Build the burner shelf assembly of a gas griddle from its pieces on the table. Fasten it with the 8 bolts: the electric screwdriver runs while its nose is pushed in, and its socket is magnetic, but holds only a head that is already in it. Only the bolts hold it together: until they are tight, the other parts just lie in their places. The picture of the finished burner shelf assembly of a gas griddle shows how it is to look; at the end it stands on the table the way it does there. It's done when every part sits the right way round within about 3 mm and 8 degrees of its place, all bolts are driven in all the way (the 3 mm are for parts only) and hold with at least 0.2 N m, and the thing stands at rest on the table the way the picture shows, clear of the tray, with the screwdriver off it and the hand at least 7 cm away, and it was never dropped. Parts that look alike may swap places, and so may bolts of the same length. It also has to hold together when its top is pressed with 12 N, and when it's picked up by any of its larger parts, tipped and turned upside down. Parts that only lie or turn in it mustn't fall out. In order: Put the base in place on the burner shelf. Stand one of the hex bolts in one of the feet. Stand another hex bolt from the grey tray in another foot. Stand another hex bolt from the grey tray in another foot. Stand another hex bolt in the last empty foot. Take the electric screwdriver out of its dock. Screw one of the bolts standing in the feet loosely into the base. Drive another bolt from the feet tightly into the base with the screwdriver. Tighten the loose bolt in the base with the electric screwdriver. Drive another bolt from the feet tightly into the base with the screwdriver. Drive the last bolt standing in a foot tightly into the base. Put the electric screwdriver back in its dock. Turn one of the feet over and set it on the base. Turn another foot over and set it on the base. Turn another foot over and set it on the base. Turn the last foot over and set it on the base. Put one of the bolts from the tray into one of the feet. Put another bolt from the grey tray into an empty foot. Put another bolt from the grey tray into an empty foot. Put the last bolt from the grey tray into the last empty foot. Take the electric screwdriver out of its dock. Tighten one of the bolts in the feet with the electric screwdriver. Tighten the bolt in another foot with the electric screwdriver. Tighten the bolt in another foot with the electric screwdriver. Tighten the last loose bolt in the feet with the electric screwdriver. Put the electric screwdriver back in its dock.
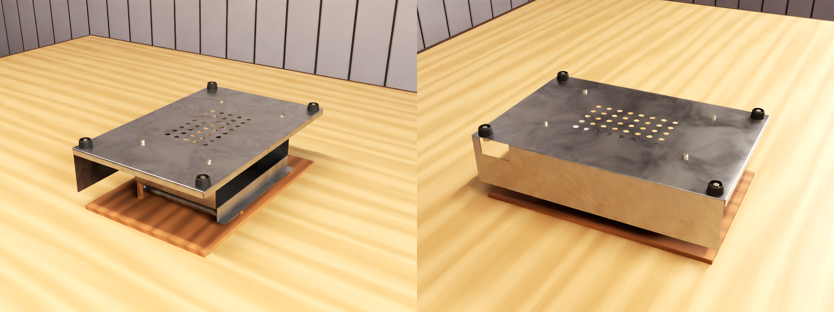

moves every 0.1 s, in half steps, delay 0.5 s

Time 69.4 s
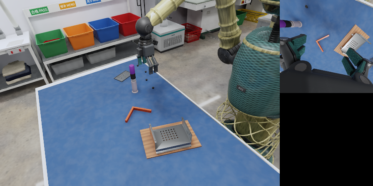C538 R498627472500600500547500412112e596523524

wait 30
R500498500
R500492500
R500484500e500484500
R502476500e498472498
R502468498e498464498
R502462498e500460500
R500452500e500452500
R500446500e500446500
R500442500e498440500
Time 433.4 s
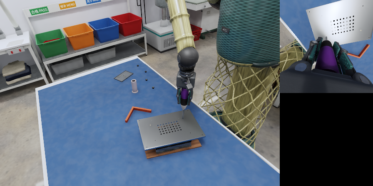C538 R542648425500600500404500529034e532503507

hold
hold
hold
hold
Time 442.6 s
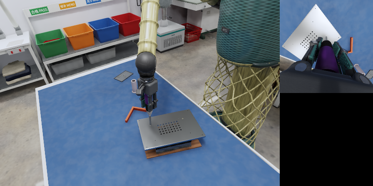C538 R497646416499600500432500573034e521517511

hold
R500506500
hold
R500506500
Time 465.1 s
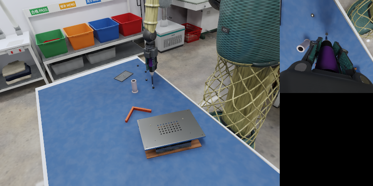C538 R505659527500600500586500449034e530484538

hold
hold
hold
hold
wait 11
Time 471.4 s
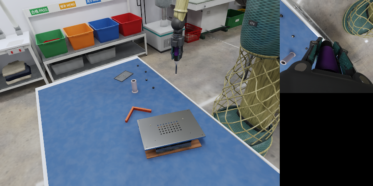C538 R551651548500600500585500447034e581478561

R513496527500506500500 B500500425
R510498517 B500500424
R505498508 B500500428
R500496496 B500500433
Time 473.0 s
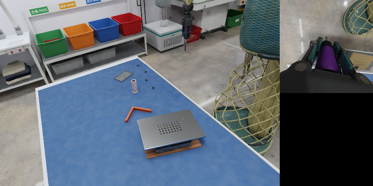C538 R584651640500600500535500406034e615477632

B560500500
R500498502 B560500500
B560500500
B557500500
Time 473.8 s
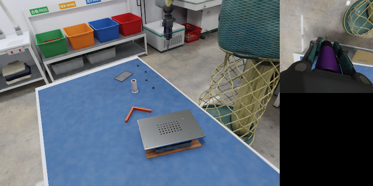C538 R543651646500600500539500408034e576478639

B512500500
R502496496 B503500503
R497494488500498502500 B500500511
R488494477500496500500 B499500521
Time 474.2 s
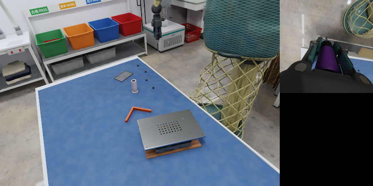C538 R522651653500600500539500408034e555478646

R477498468502492498500 B499500531
R474500460502492500500 B500500541
R478498458500492500500 B500500549
R482496462500492500500 B499500556
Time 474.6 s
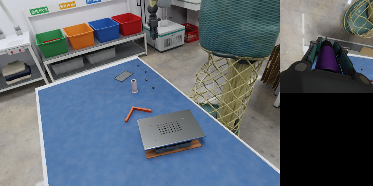C538 R516651654500600500539500408034e548478647

R486496463498492502500 B499500564
R489496465498494502500 B500500570
R491498467500494500500 B500500574
R493498473 B500500577
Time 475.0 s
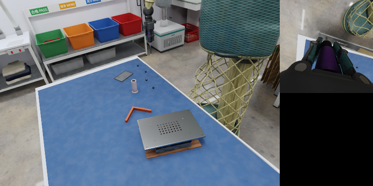C538 R504651636500600500551500414034e540478633

R498496480500496500500 B500500579
R501496488 B500500579
R501498494 B500500579
B500500577
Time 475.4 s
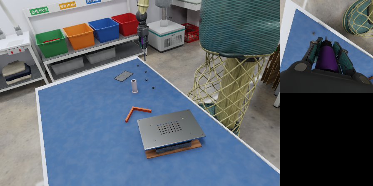C538 R491651601500600500571500429034e528479608

R500496502 B500500574
R499496510500502500500 B500500569
R498496520500504500500 B500500562
R495498527500504500500 B500500556
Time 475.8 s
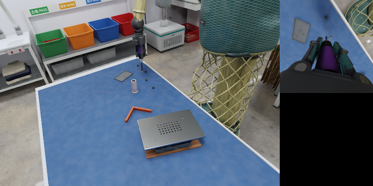C538 R486651560500600500587500451034e521480577

R493498531500506500500 B500500547
R491496535500506500500 B500500539
R488496539500506500500 B501500530
R486496542500508500500 B500500520
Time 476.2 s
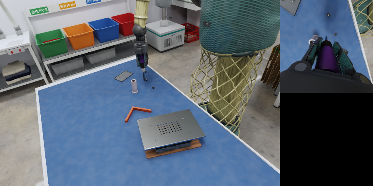C538 R491651523500600500596500473034e521479546

R484498544500510500500 B500500509
R486496546500510500500
R488496539500508500500
R492498523
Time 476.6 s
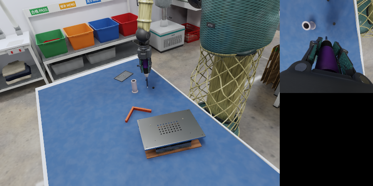C538 R496651510500600500598500481034e522479537

R497498512
R500496504
hold
hold
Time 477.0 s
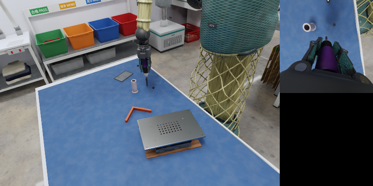C538 R494651514500600500598500479034e519478538

hold
hold
hold
hold
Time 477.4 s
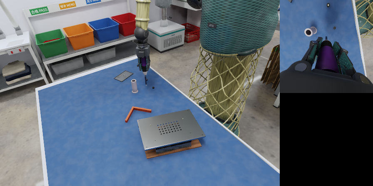C538 R493651518500600500597500477034e517478540

hold
hold
hold
hold
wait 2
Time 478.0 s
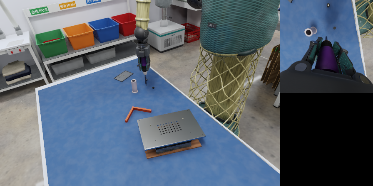C538 R493651518500600500597500477034e518478540

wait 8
R501496494
R504490476500498500500
R505482451500492500500
R507474427500482500500
R507470411500468500500
R509468405498448500500
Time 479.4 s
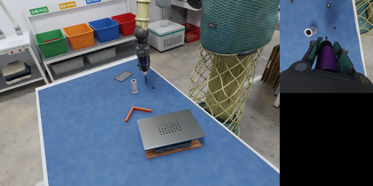C538 R493651517500600500597500477034e518478540

R509466403498434500500
R508466401498426500500
R510468401498422500500
R512470400498420500500
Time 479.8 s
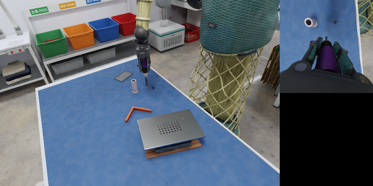C538 R494647505501600501599500487034e521477536

R510472401498420500500
R508476401498420498500
R508480399498422498500
R508486397498422500500e466546481
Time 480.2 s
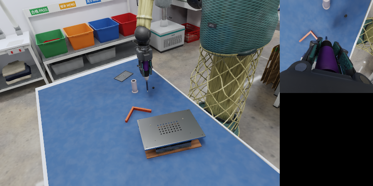C538 R496640484500600501593500537034e524477534

R508490397498422500500
R510496395498420500500
R510500397498420500500
R510504399498422500500
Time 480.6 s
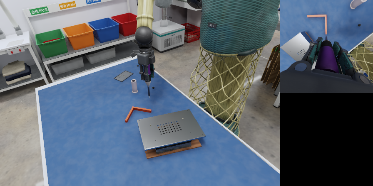C538 R497635462501600501554499584034e517482534

R510506397498422500500
R510508395498426500500
R510508397498436500500
R511508403498454500500
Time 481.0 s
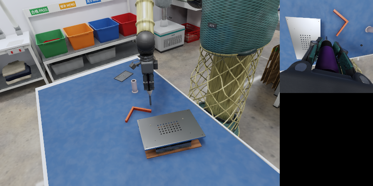C538 R499634436501600501488499599034e508498527

R511508408498470500500
R510506423498484500500
R508508439498494500500
R504514463
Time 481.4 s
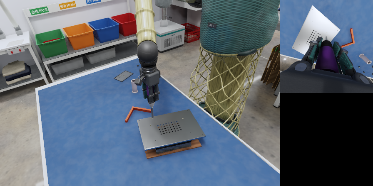C538 R501636413501600501438499579034e505515516

R504516482
R501508494
hold
hold
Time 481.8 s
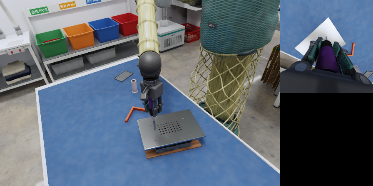C538 R502637397501600501427500568034e509526506

hold
hold
hold
hold
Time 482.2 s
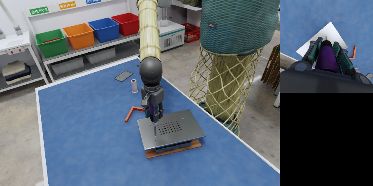C538 R502640393501600501427500568034e511531502

Re515484492
Re531474485
Re536472482
Re531476487
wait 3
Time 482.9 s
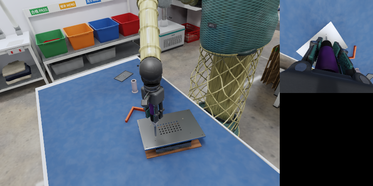C538 R502640393501600501427500569034e512530501

hold
hold
hold
hold
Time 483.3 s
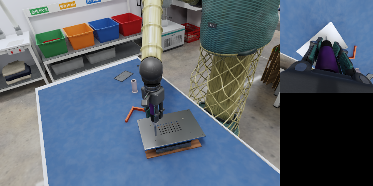C538 R503640393501600501427500569034e518526498

hold
hold
hold
hold
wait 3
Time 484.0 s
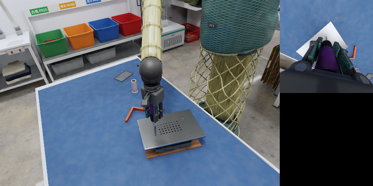C538 R503640393501600501427500569034e518526498

R500502496
R499508492498500502500
R499512490
R499510490
R501506494
R502500498
R500496500
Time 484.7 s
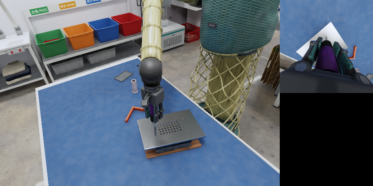C538 R502641393501600501427500569034e518526498

hold
hold
hold
hold
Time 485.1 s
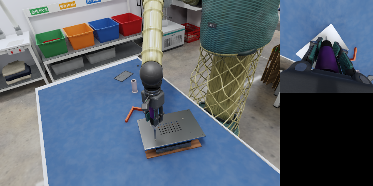C538 R502644391500600500427500569034e519529496

R500498500
R502500500
R502502500
hold
R500500502
R500500502
